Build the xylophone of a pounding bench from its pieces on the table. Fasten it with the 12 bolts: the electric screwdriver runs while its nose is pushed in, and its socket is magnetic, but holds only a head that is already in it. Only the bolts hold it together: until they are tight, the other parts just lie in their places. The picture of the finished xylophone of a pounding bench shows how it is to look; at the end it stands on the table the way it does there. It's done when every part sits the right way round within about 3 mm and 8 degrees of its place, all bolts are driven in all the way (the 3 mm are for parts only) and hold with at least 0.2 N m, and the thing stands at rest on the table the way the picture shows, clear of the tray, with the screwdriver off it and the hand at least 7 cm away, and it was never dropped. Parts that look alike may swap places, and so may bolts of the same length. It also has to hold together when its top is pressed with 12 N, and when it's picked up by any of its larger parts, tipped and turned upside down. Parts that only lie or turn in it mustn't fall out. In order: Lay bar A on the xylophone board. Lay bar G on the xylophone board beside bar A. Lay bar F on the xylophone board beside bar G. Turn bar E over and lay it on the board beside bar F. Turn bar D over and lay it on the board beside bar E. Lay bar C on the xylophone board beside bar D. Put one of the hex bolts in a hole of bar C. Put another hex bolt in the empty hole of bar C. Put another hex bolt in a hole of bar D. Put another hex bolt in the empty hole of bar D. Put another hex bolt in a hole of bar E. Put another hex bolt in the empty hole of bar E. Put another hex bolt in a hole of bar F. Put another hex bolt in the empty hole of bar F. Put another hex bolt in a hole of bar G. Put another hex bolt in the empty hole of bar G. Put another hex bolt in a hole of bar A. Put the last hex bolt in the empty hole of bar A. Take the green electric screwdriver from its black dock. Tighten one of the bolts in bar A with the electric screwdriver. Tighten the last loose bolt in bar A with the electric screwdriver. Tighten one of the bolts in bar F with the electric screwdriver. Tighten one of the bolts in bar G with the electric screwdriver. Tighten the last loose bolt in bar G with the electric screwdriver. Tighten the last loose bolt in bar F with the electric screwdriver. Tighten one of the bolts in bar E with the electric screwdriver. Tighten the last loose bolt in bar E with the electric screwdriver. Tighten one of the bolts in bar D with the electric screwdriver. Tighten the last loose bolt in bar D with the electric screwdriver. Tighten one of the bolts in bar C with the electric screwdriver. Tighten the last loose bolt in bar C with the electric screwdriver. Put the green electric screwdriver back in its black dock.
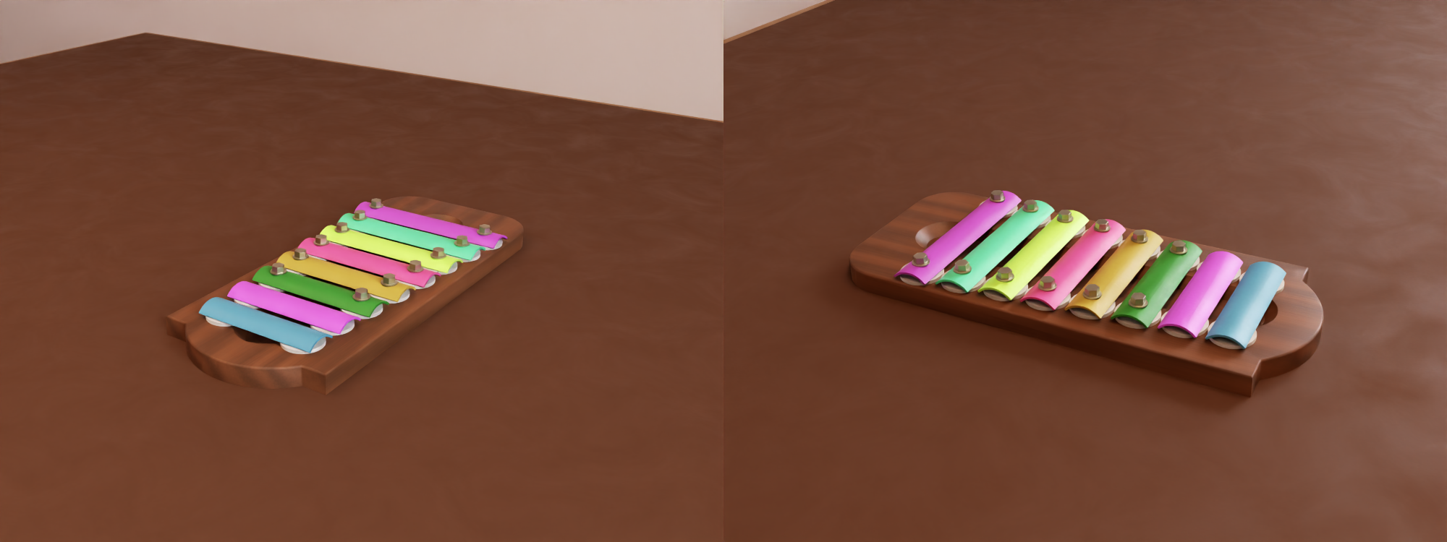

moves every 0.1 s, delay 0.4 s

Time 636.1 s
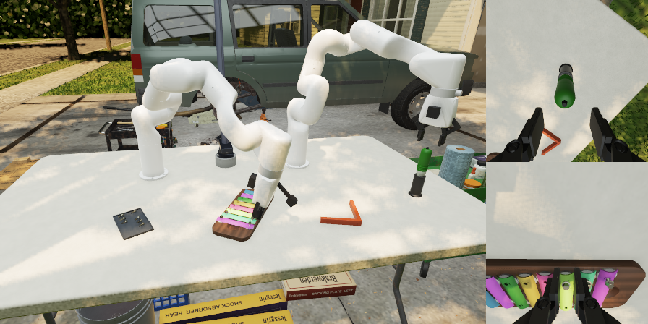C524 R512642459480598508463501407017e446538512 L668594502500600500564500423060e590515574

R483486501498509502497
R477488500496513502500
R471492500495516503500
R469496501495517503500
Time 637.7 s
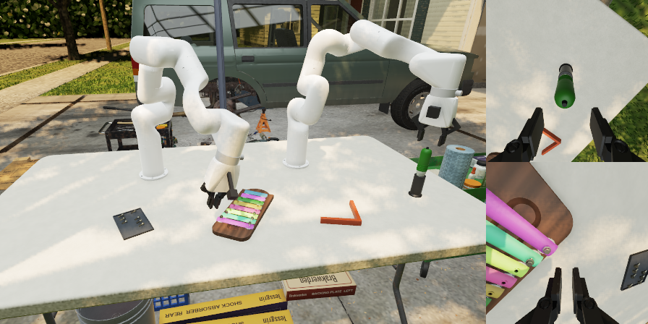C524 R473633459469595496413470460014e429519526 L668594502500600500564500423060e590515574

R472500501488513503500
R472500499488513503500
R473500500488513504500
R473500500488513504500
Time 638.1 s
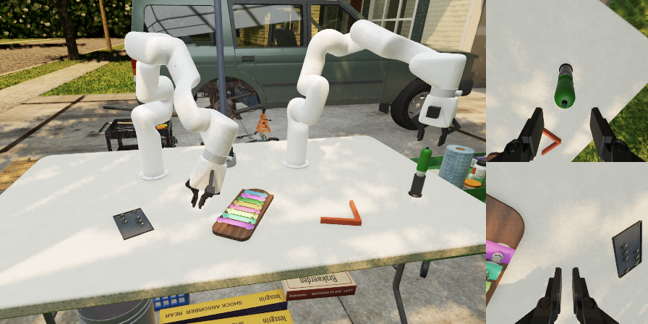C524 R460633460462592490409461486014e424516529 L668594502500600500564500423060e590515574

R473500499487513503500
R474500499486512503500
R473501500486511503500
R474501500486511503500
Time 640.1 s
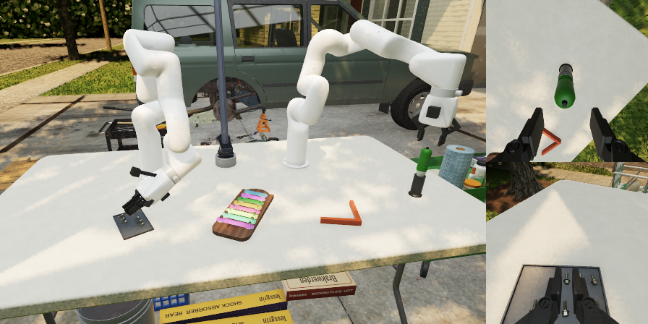C524 R404639459427547450442498582014e423515531 L668594502500600500564500423060e590515574

hold
hold
hold
hold
hold
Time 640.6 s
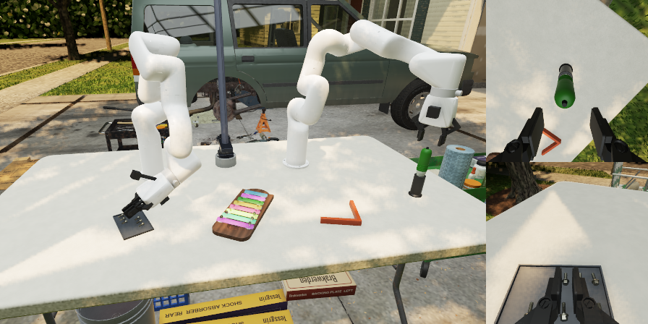C524 R404641459427545449443500582014e427517529 L668594502500600500564500423060e590515574

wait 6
R500501499
R500506498501501500500
R499510498
R497509498
R496507497
R497504497
R498502498
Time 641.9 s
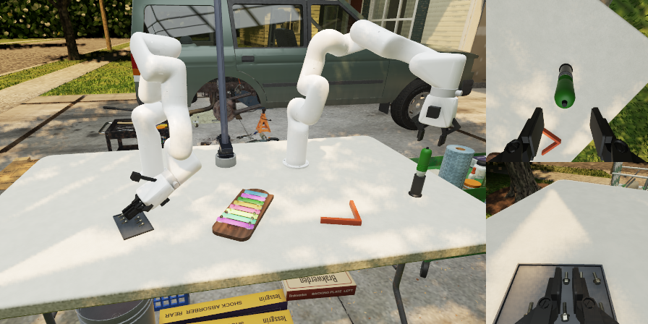C524 R404643458426546450443499582014e429518528 L668594502500600500564500423060e590515574

hold
hold
R500500500500500500486
hold
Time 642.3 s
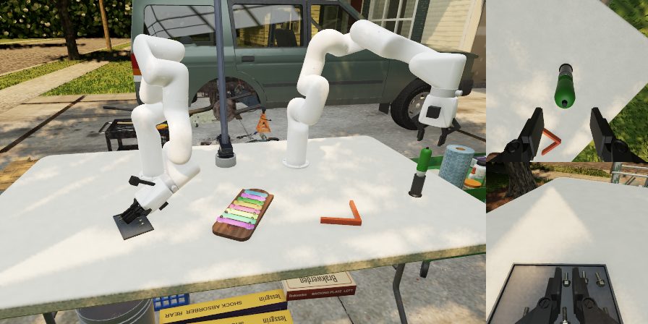C524 R402645457426546450443499582014e432520526 L668594502500600500564500423060e590515574

hold
hold
hold
hold
hold
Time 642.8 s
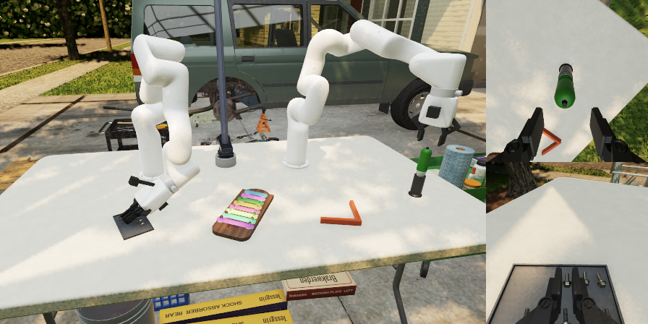C524 R402645457426546450443499582012e432521526 L668594502500600500564500423060e590515574

hold
hold
hold
hold
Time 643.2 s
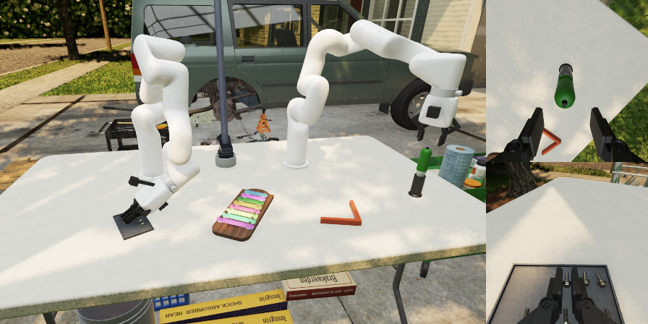C524 R402645457426546450443499582011e432521526 L668594502500600500564500423060e590515574

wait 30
R500496500
R500490500
R504484500503499500500
R510480501507498501500
R516481501511496502500
R520487503514494502500
R522492503515493502500
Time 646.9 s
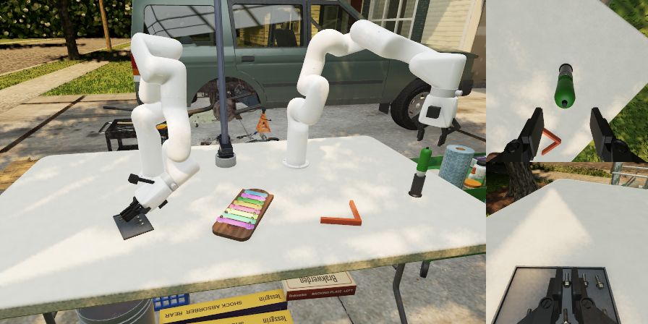C524 R402642457427546450443498582011e430519527 L668594502500600500564500423060e590515574

R523495502516492503500
R523497502516492502500
R523498503516492502500
R523497502516491501500
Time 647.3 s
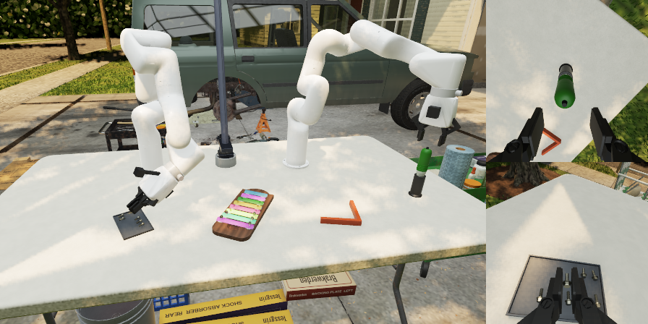C524 R410636458429553453437483576011e420514532 L668594502500600500564500423060e590515574

R522498503515491501500
R522499503515491501500
R522500504515490501500
R523499503515490501500
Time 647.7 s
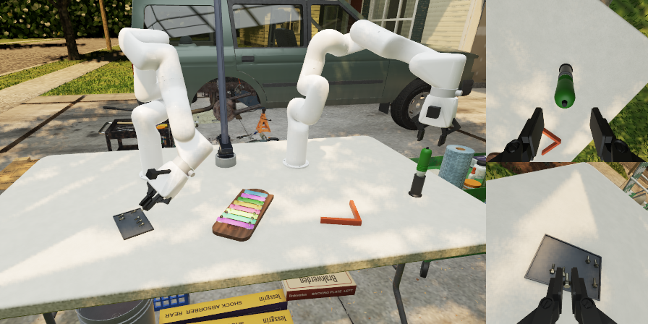C524 R420634459433562459429463560011e418513534 L668594502500600500564500423060e590515574

R522498503515490500500
R523498503515489500500
R522500502514489500500
R522501503514489500500
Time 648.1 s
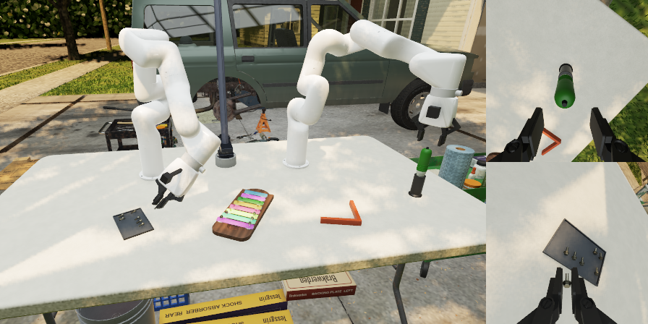C524 R430634461438570464422451539011e418513534 L668594502500600500564500423060e590515574

R522500503514489499500
R523499503513488499500
R522499503513488499500
R522500503513488498500
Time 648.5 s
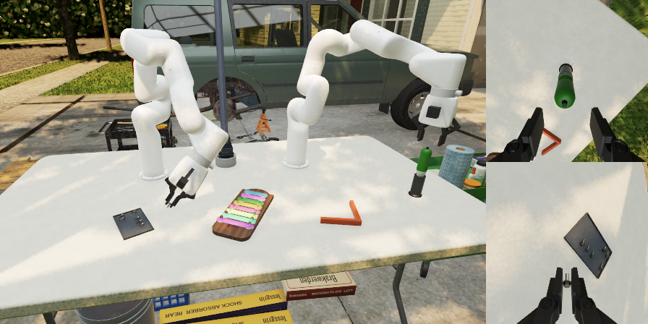C524 R440633462443577471418444514011e419513534 L668594502500600500564500423060e590515574

R521501502513488498500
R523501503513487498500
R523501502512487498500
R523500501512487497500
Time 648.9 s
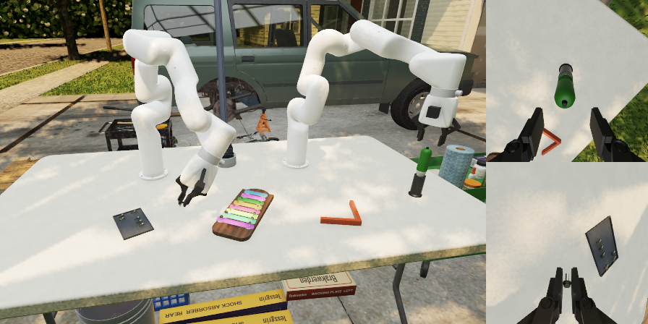C524 R450633463449583477417446487011e421514533 L668594502500600500564500423060e590515574

R523500501512487497500
R523500502512487497500
R521501502512487497500
R521501502511486496500
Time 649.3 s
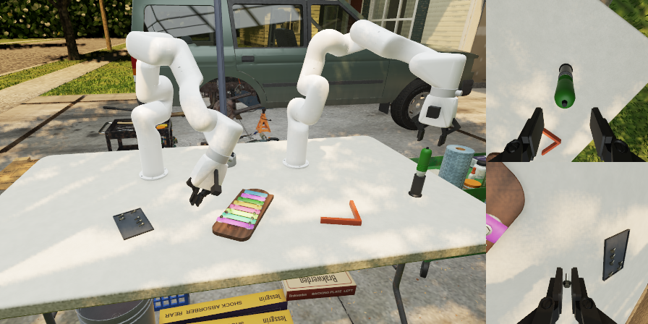C524 R460634464456588484421453461011e424515531 L668594502500600500564500423060e590515574

R521501503510486495500
R523501504510486495500
R523502503510486495500
R523502503510486495500e509506495
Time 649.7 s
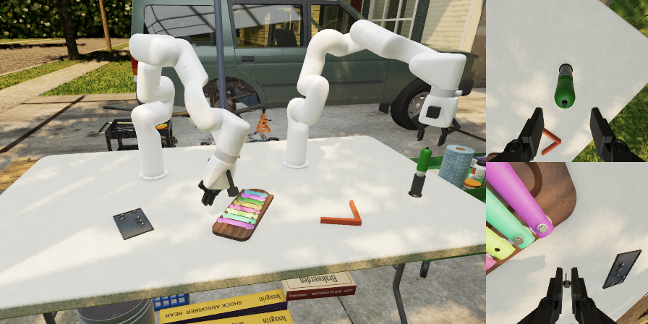C524 R470634464462592492429466438011e427517529 L668594502500600500564500423060e590515574

R523503503510486495500
R522504503509486495500
R519506503508487495500
R515506502506490495500
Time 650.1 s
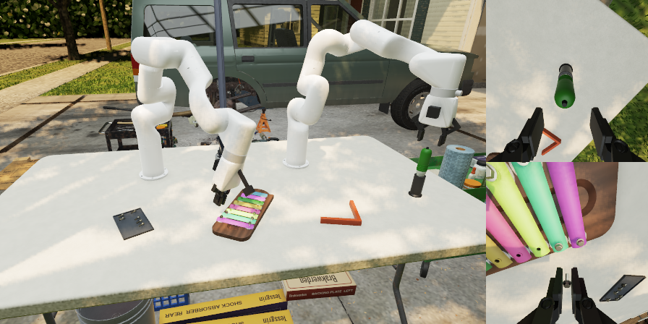C524 R481634466470595499443482420011e429519526 L668594502500600500564500423060e590515574

R509507501504495497500
R504505500
hold
R501500500500499499500
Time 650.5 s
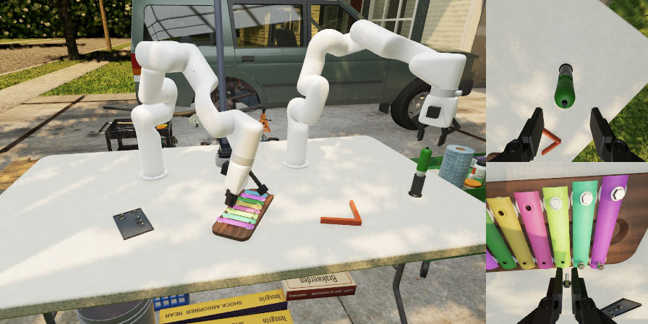C524 R490636467477597507460497408011e433522523 L668594502500600500564500423060e590515574

hold
R499500500500500500500
hold
hold
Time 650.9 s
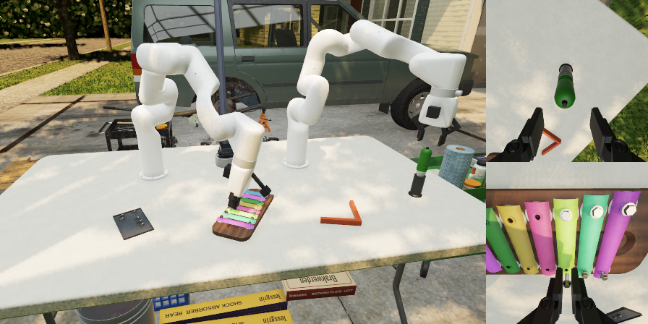C524 R492638467478597508463500407011e434524521 L668594502500600500564500423060e590515574

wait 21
R500502501
R500503502
R499504502
R500502501
R500501499
hold
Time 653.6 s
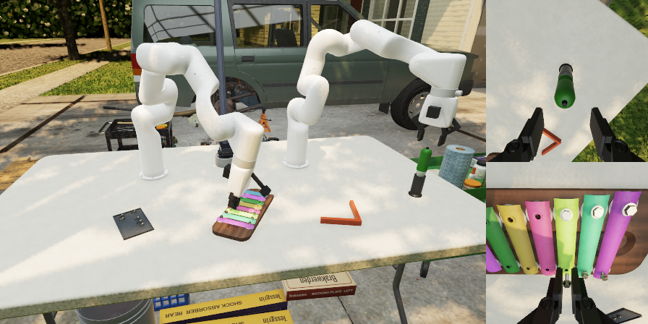C524 R491638467479597508464500407011e434523521 L668594502500600500564500423060e590515574

R501500499
hold
R501500501
hold
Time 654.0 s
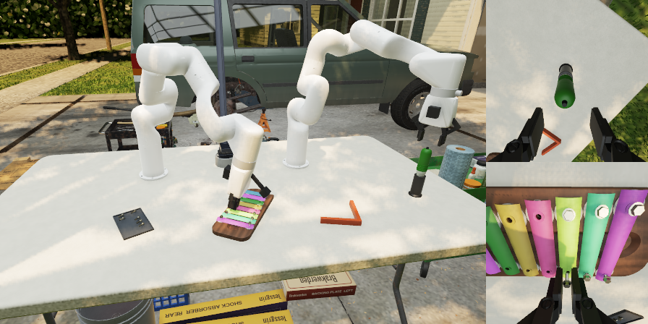C524 R491639468479597508464500407011e434524521 L668594502500600500564500423060e590515574

hold
R499500499
R500500498
hold
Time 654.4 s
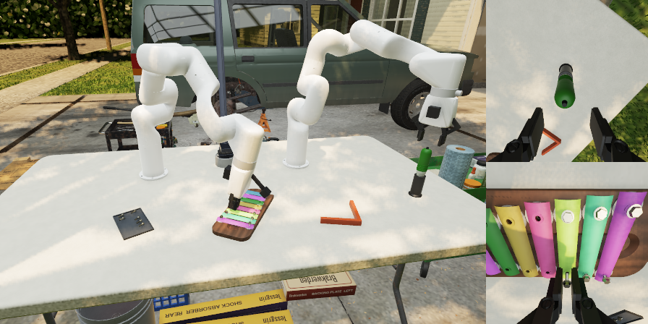C524 R492639468479597508463500407011e435524521 L668594502500600500564500423060e590515574

R501501500
R501501501
R500501502
R500501501
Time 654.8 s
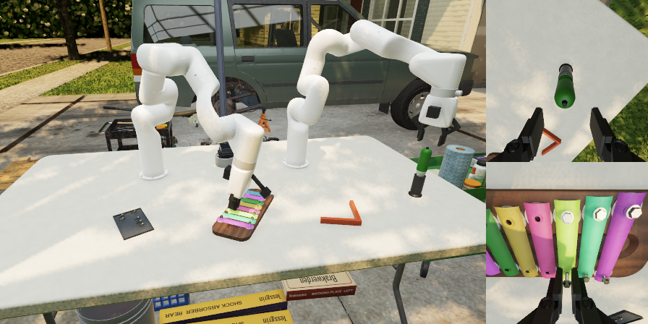C524 R492639467479597508464500407011e435524521 L668594502500600500564500423060e590515574

R499502500
R499504500
R499505500
R500500500
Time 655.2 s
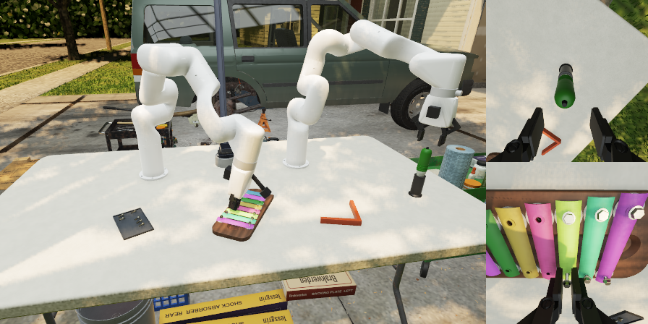C524 R492640468479597508464500407011e435524521 L668594502500600500564500423060e590515574

hold
hold
hold
hold
hold
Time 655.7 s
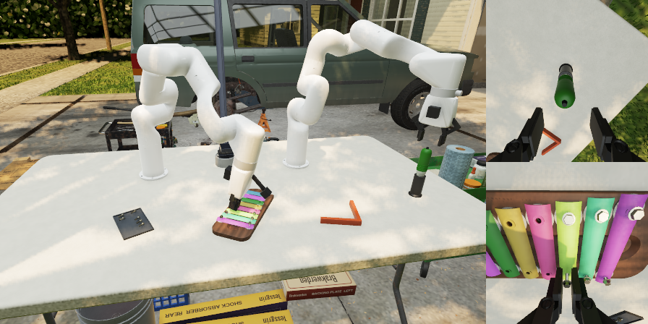C524 R492640468478597508464500407011e435524521 L668594502500600500564500423060e590515574

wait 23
R499500500
R499498500
R499498500
R500498500499500499500
hold
R500500500
R499502500
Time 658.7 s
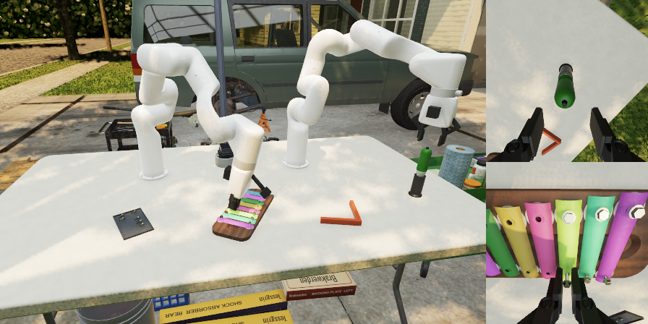C524 R492640468479597508464500407011e435524521 L668594502500600500564500423060e590515574

hold
R500501500
R501501500
R501501501
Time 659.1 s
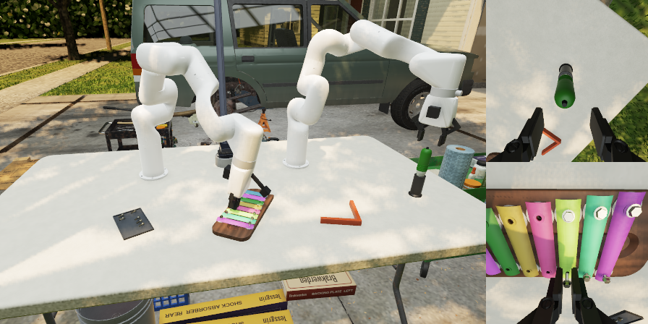C524 R491639468479598507464499407011e434523522 L668594502500600500564500423060e590515574

hold
R500500501
R500500500
hold
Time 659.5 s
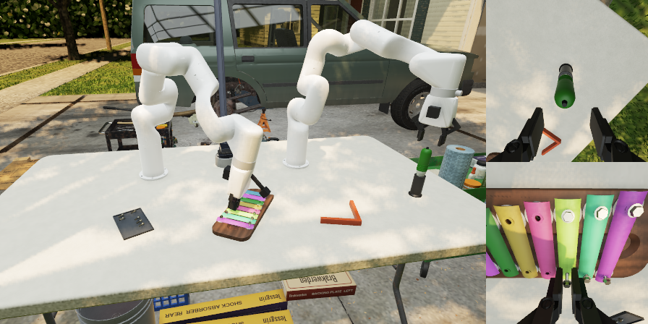C524 R491640468479598507464499407011e434523521 L668594502500600500564500423060e590515574

R501501499
hold
hold
R500500501
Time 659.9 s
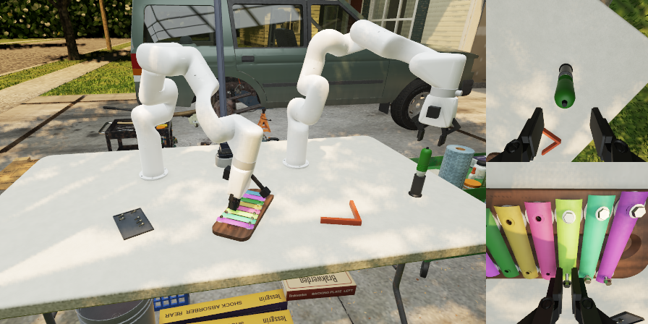C524 R491640468479598507464499407011e434523521 L668594502500600500564500423060e590515574

R500500500
R499501500
R499502500
R499503500
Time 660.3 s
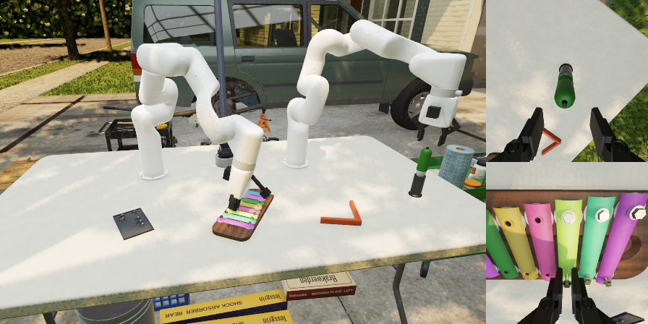C524 R492640468479598507464499407011e435524521 L668594502500600500564500423060e590515574

R500503500
R500503500
hold
hold
hold
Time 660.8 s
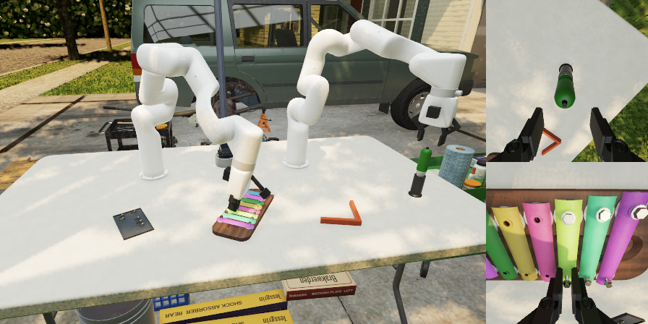C524 R491641468479598507464499407011e435524521 L668594502500600500564500423060e590515574

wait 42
R499500500
hold
R499500500500500500514
R499500500500500500506
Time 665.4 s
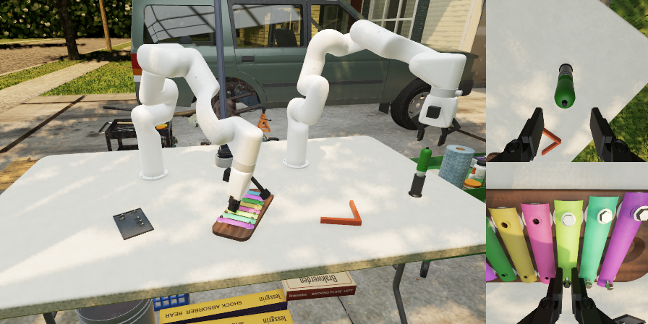C524 R491642468479598507464499407011e435524521 L668594502500600500564500423060e590515574

hold
hold
R501497500
R501492500
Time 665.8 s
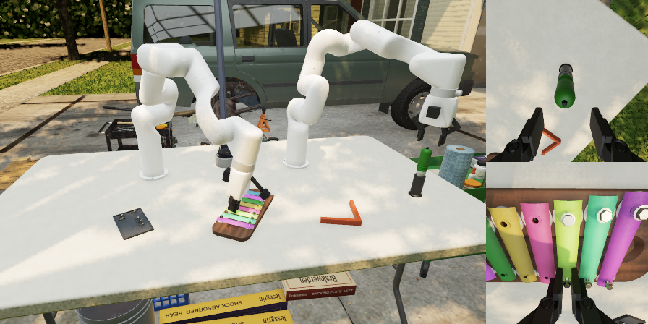C524 R491642468480598507464499407011e435524521 L668594502500600500564500423060e590515574

R499488500499502500500
R493487501497505502500
R486488501495509504500
R481491501493512506500
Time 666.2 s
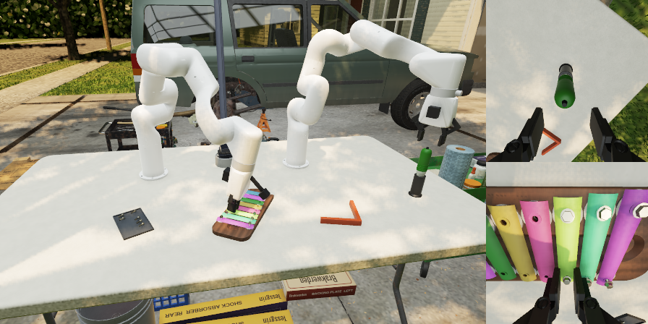C524 R491641468479598507464499407017e435524521 L668594502500600500564500423060e590515574

R478494500491514506500
R478497501491515506500
R477498500490515506500
R478498501490514506500
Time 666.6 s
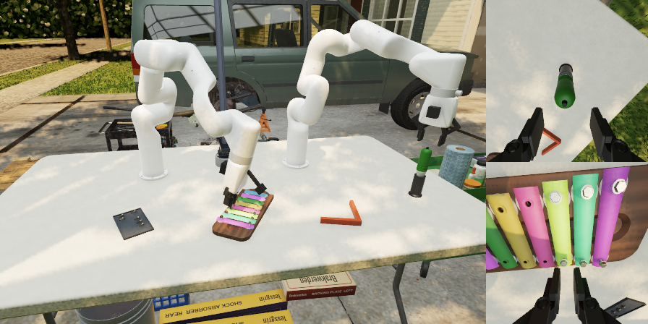C524 R487636468476597504454493411017e432521524 L668594502500600500564500423060e590515574

R477498503490514505500
R477498502489514505500
R476497501488514505500
R478497502489513504500
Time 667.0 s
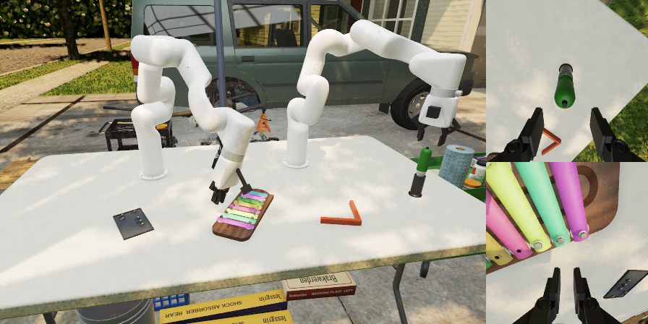C524 R477634468468595497437476426017e428518528 L668594502500600500564500423060e590515574

R477497501488514504500
R478499501488514504500
R477499501488513503500
R476500501488513503500
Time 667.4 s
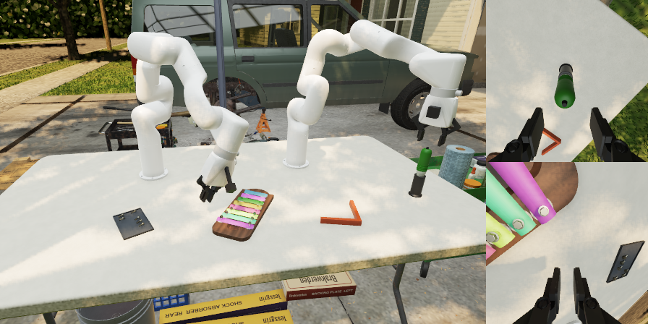C524 R466633469459591489425460447017e425516532 L668594502500600500564500423060e590515574

R477500501487513503500
R476500501486513503500
R478498500486512502500
R479499502487512502500
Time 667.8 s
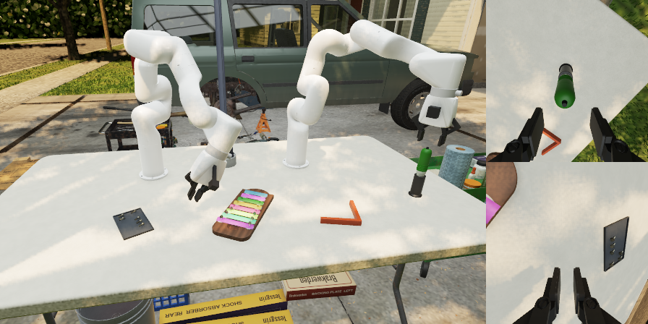C524 R456632470452586482419449471017e421514534 L668594502500600500564500423060e590515574

R478499501486512502500
R477500502486512502500
R478500501485511501500
R478500500485511501500
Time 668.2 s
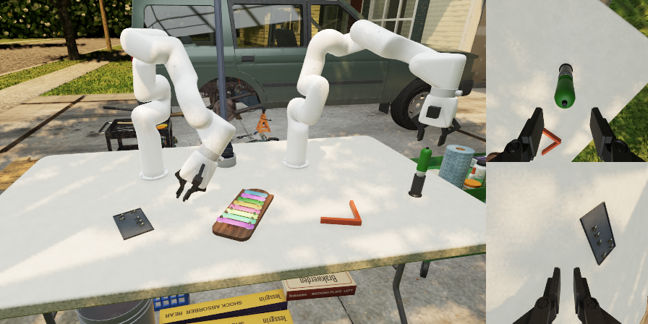C524 R446632470445580475418443499017e418513536 L668594502500600500564500423060e590515574

R476500502485511501500
R476501502484510500500
R477502502484510500500
R479502502484510500500
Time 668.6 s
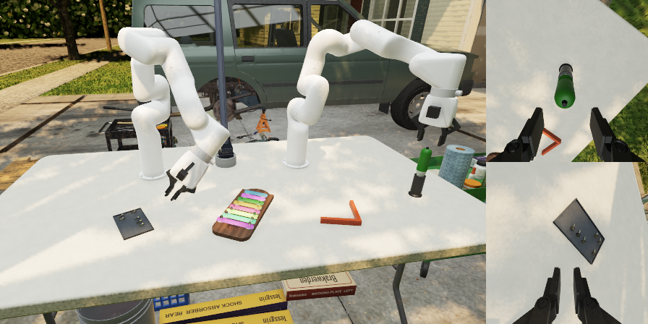C524 R436632471438572469421444526017e415512537 L668594502500600500564500423060e590515574

R479502502484509500500
R478501502484508500500
R477501502484509499500
R478502502484508499500
